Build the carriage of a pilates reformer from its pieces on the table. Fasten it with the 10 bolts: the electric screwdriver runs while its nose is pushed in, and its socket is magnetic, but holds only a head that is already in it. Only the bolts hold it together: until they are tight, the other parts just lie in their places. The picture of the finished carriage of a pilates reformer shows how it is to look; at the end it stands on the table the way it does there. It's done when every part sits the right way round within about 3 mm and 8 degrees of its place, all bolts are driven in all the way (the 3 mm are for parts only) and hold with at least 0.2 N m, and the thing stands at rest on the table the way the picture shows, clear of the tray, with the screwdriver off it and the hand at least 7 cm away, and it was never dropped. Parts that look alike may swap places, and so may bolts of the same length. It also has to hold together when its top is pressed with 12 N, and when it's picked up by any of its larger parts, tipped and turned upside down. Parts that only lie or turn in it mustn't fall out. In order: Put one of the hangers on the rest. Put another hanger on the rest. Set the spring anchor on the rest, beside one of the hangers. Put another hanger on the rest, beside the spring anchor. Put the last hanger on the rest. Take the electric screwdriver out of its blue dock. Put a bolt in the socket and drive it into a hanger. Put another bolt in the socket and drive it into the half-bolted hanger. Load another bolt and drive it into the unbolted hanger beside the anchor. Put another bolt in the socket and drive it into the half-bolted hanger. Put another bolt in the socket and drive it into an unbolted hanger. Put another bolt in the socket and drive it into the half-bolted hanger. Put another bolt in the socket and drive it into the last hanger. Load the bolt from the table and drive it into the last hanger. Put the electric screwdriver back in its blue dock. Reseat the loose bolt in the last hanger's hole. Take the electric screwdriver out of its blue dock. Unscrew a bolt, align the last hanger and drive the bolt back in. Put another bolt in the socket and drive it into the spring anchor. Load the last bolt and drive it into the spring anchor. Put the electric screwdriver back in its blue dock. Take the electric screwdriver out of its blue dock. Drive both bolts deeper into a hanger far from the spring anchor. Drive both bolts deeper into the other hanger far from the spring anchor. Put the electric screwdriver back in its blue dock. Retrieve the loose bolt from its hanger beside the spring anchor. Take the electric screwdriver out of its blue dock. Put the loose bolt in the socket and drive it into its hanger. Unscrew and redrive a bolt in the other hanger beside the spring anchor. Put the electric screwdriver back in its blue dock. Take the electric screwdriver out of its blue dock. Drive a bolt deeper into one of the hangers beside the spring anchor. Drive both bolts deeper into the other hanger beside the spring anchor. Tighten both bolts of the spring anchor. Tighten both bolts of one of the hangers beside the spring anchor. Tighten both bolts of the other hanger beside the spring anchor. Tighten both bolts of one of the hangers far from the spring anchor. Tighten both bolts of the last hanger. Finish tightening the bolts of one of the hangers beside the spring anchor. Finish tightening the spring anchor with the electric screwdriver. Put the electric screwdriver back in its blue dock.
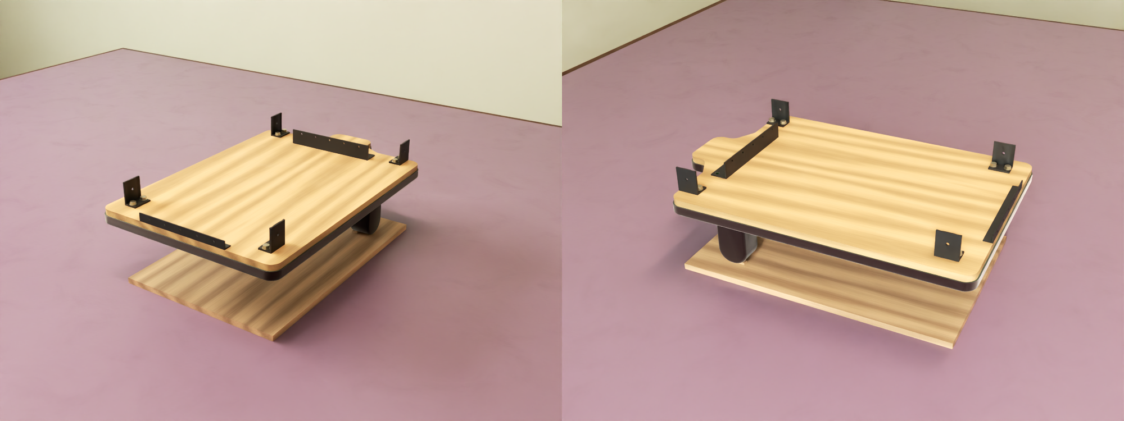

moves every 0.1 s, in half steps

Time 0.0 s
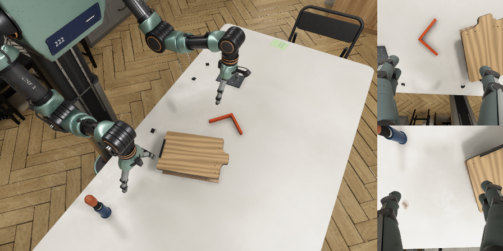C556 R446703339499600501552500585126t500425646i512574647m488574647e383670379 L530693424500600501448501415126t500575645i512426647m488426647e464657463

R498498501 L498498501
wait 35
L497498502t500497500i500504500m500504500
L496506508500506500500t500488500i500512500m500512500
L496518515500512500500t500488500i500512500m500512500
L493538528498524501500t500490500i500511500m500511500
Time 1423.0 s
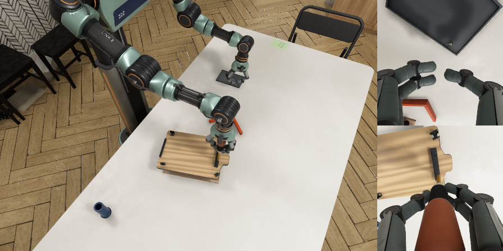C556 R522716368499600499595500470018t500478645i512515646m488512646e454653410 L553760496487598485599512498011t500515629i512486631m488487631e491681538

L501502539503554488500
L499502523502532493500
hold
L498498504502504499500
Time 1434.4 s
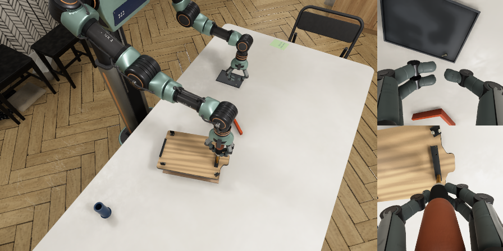C556 R520722368499600499595501470018t500478645i512515646m488512646e453653409 L554760500489599489597508478011t500515629i512486631m488487631e490681540

hold
hold
R497496502
R497494502
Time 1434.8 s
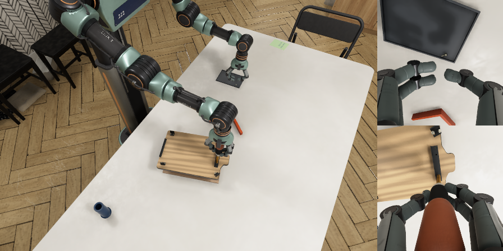C556 R520722368499600500595501470018t500478645i512515646m488512646e453653409 L554760500489599489597508478011t500515629i512486631m488487631e490681540

R498492501
R497490500
hold
hold
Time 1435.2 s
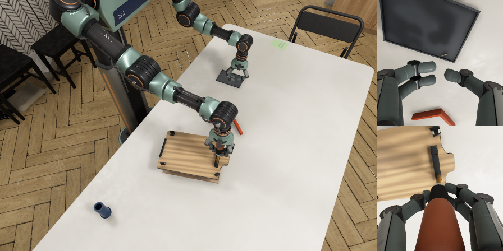C556 R521721368499600500595501470018t500478645i512515646m488512646e453653409 L554760500489599489597508478011t500515629i512486631m488487631e490681540

R495494504
hold
hold
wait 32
R497496502
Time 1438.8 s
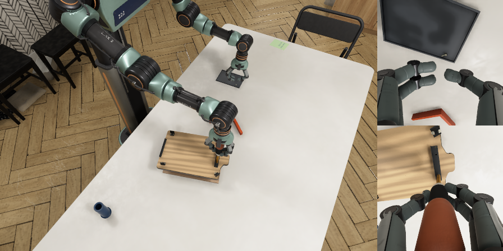C556 R520721368499600499595500470018t500478645i512515646m488512646e453653410 L554760500489599489597508478011t500515629i512486631m488487631e490681540

R497498502
hold
R497498502
hold
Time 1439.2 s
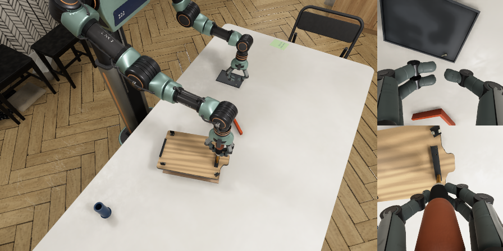C556 R520722368499600500595501470018t500478645i512515646m488512646e453653410 L554760500489599489597508478011t500515629i512486631m488487631e490681540

hold
R497496502
R496496501
hold
R496496501
R497498502
hold
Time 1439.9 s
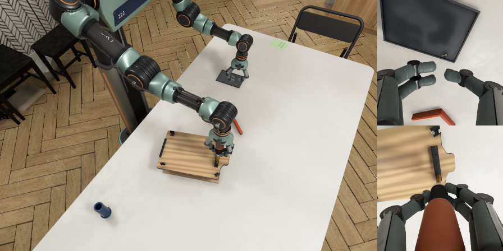C556 R520722368499600499595500470018t500478645i512515646m488512646e453653410 L554760500489599489597508478011t500515629i512486631m488487631e490681540

hold
R497500502
hold
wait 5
R497498502
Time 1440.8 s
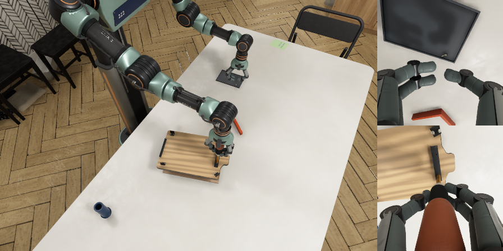C556 R520722368499600499595500470018t500478645i512515646m488512646e453653409 L554760500489599489597508478011t500515629i512486631m488487631e490681540

R497494502
R497492500
R497488500
R497484500
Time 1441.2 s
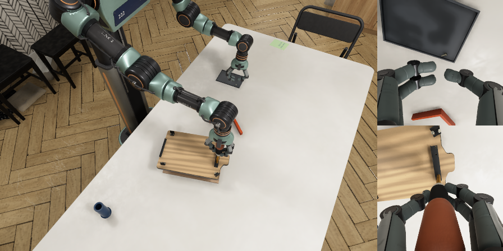C556 R521721368499600499595501470018t500478645i512515646m488512646e453653409 L554760500489599489597508478011t500515629i512486631m488487631e490681540

R497478502
R495476504
R497472502
R495478504
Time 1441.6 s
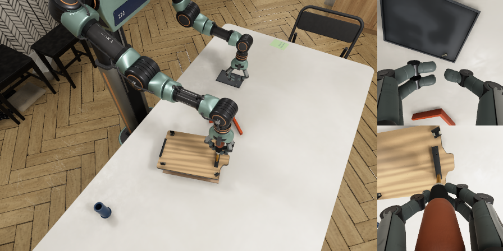C556 R520717368499600499595500470018t500478645i512515646m488512646e453654410 L554760500489599489597508478011t500515629i512486631m488487631e490681540

R497484502
hold
hold
hold
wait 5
